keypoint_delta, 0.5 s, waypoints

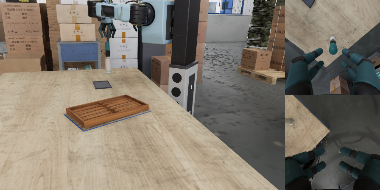R -18 133 1920, 0 100 0, 49 0 87, 30, tips 19 -23 109, 19 23 109, -19 23 109, -19 -23 109. L -244 144 1701, 0 100 0, -86 0 51, 45, tips 19 31 130, 19 -31 131, -19 -31 131, -19 31 131. Base. Camera 411, 1 32 95, 100 -2 0

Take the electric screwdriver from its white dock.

R500500500498500496502500504t500500500i500500500m500500500r500500500 L499610502504501497496501502t500499501i500501501m500501501r500499501 B500500500
